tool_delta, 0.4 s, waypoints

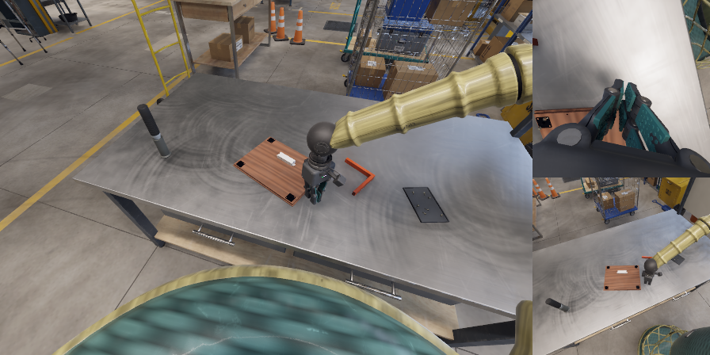R 155 590 416, 4 100 -5, -87 1 -49, 6. Camera 665, 0 77 64, 100 0 0

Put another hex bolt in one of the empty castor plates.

R476548524499485505494
